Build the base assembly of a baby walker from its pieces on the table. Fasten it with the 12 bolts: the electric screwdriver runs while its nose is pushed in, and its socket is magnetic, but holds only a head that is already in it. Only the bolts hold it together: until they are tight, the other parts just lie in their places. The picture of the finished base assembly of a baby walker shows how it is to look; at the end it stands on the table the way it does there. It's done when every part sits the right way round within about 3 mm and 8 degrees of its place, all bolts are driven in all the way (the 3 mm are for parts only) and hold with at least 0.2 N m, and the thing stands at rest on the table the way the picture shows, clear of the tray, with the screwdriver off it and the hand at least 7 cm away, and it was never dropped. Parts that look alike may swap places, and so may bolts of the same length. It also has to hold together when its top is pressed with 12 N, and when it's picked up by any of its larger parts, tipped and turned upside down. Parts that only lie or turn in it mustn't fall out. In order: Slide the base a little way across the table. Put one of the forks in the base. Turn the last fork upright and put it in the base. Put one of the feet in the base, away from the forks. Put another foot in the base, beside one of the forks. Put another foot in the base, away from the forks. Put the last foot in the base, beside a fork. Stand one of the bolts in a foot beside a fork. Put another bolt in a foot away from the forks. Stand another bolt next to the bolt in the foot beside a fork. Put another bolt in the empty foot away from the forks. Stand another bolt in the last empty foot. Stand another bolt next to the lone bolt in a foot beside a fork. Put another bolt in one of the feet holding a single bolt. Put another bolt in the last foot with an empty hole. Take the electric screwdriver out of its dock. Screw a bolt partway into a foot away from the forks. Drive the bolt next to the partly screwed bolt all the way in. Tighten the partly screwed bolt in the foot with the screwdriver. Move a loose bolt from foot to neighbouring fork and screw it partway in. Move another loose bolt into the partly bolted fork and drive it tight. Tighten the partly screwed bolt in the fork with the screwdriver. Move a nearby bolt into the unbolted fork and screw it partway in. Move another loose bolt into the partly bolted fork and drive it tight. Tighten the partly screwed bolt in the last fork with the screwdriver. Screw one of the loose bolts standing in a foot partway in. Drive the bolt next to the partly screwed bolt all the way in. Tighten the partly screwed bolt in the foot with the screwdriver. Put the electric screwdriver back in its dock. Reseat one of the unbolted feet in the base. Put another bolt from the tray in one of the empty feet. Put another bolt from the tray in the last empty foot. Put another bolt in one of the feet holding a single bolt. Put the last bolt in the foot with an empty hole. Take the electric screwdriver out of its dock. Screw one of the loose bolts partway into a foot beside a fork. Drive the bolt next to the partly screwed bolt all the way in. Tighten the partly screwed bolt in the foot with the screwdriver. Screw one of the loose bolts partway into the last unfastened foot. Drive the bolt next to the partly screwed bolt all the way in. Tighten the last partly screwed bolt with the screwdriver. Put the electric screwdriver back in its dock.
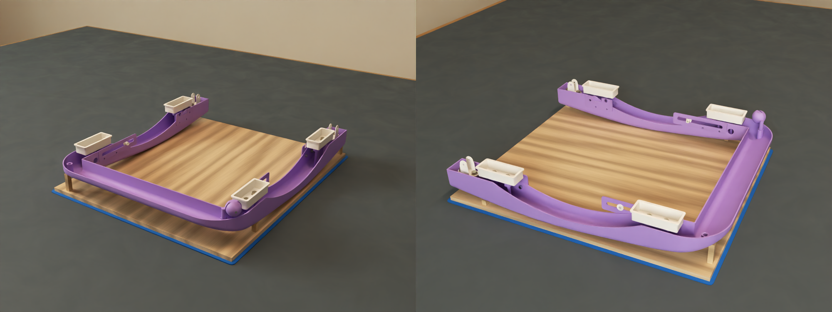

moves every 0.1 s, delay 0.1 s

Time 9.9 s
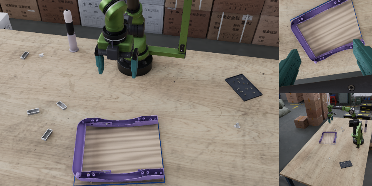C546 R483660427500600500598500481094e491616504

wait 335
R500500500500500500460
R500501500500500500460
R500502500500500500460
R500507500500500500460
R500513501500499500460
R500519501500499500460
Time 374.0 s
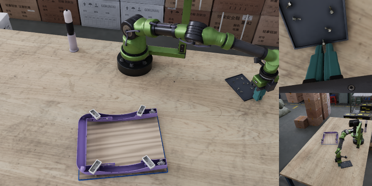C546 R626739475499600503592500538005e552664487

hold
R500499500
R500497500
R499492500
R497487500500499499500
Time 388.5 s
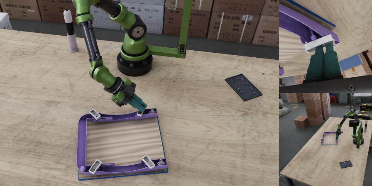C546 R504726449572568485538479590005e448630509

hold
hold
R500500500500500500514
R500500500500500500504
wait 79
R500498500
R501496500500500500505
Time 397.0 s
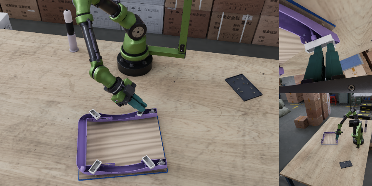C546 R504726449572568485538479590009e448630509

R503490501500498500500e512490502
R507482503501496501500
R516479505500492502500e527482501
R526482507500487503500
R534487509500482505500
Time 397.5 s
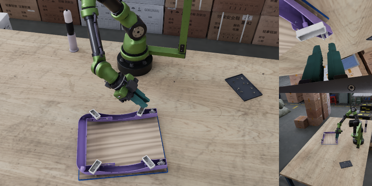C546 R508719451571569490533480592014e456624510

R541493512500478506500
R544498515499476506500
R544500516499476506500
R543500516498476506500
R543500518497475506500
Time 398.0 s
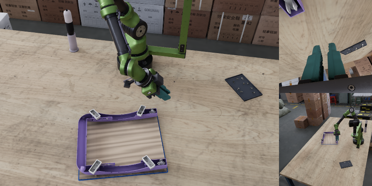C546 R530716457562577517496482598014e468622501

R543500519497475505500
R543499519496476505500
R542500520495476504500
R542500522495476504500
R541500523495475503500
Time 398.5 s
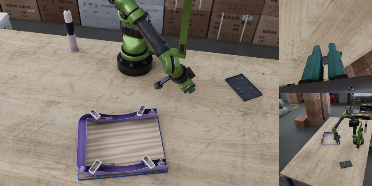C546 R553716468541584536453486587014e482624490

R541500524494475503500
R540500524493476502500
R540499525493476501500
R539501525494475501500
R538503526494475500500
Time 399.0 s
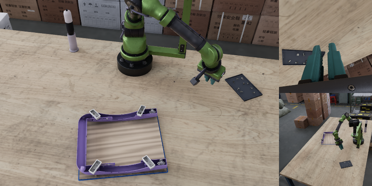C546 R575716481518590539419491558014e501628484

R538508528493475499500
R538514529493475499500
R536521529494476498500
R533526528494477497500
R528528525495480497500
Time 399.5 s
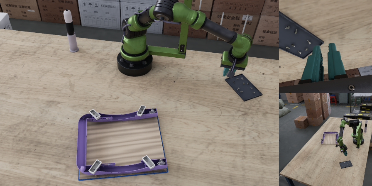C546 R596722496501595533401496515014e524637483

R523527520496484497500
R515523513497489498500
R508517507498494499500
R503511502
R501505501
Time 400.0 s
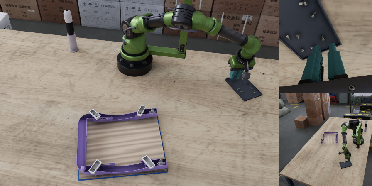C546 R606735505496597525401499488014e539646485

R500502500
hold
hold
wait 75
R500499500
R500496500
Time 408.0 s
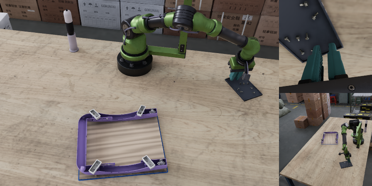C546 R606736505496597525401499488014e539646485

R500493500500501500500
R501490499500502500500
R501491497500505500500
R502495495500509500500
R502499494500513500500
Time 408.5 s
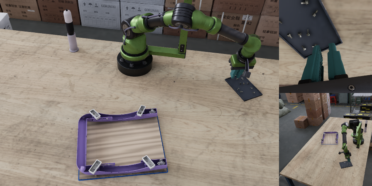C546 R607733505497597526400499492014e538644485

R503501493500515500500
R503500492500517500500
R504500492500517500500
R504500492500517500500
R504500491500517500500
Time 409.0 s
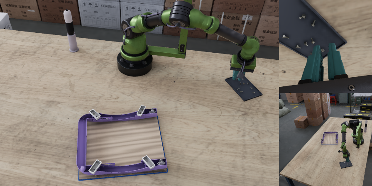C546 R608732501504597525402499520014e536643485

R503500491500518499500
R504500492500518499500
R504500492500517500500
R504500492500516500500
R503500492500515500500
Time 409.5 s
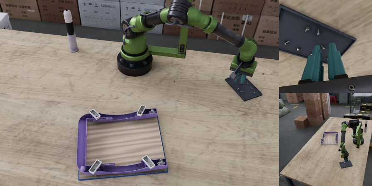C546 R610733496513597522414499551014e534641486

R502501493500513500500
R502503496500510500500
R502508497500506500500
R501510498500503500500
R500507500
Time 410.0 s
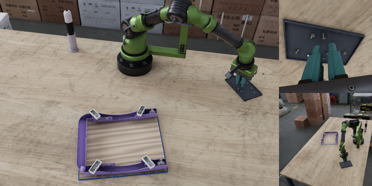C546 R612734493517597519427499568014e534640486

R500504500
hold
hold
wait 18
R500501501500501500500
R500504501500503500500
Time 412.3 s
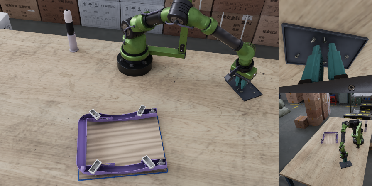C546 R612736493517597519428499569014e535641486

R500506501500503500500
R500507500500502500500
R499506500
R500503500500501500500
R500501500500501500497
